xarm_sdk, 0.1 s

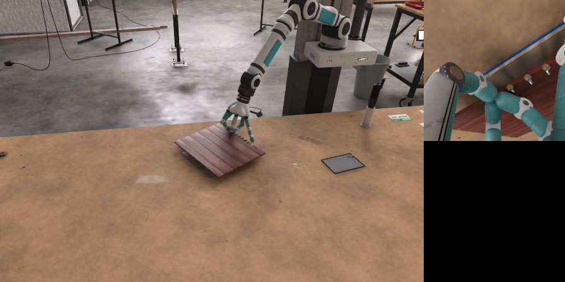R 462 -621 33, 21 -35 -91, 46 -79 41, 3, tips 0 -9 131, 106 -34 136, 7 6 131, -7 7 131, -105 -35 136. Base. Camera 1744 -885 864, -82 11 -56, 14 99 0
arm.set_servo_cartesian([462.3, -621.0, 33.2, 155.7, -0.1, 30.5])
arm.set_gripper_position(14)
arm.move_thumb(0.0, -8.8, 131.0)
arm.move_index(105.6, -34.3, 135.7)
arm.move_middle(6.7, 6.3, 130.9)
arm.move_ring(-6.9, 7.1, 131.1)
arm.move_little(-105.0, -34.7, 136.1)
base.move(0.0, 0.0, 0.0)

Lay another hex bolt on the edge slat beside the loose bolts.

arm.set_servo_cartesian([464.4, -624.8, 31.3, 155.8, -0.1, 30.5])
arm.set_gripper_position(3)
arm.move_thumb(0.0, -8.3, 130.3)
arm.move_index(104.8, -33.9, 136.9)
arm.move_middle(2.7, 6.6, 130.0)
arm.move_ring(-3.5, 6.7, 130.2)
arm.move_little(-105.0, -34.8, 136.3)
